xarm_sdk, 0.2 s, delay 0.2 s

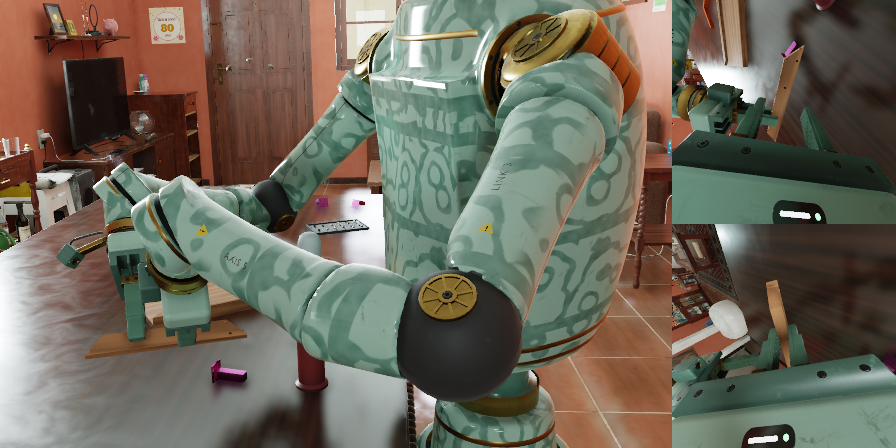R 499 -15 131, 0 69 -72, -4 -72 -69, 13. L 442 45 173, 0 -71 -71, 0 71 -71, 50. Base. Camera 467 834 483, -26 -93 -26, -96 27 -3
right.set_servo_cartesian([499.3, -14.8, 131.4, -136.4, 1.4, -1.7])
right.set_gripper_position(103)
left.set_servo_cartesian([441.8, 44.7, 173.3, -135.0, 0.0, 179.9])
left.set_gripper_position(389)
base.move(0.0, 0.0, 0.0)

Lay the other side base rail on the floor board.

right.set_servo_cartesian([496.4, -5.4, 133.9, -134.9, 0.9, -0.1])
right.set_gripper_position(0)
left.set_servo_cartesian([441.9, 44.7, 173.3, -135.0, 0.0, 179.9])
base.move(0.1, 0.2, 0.0)
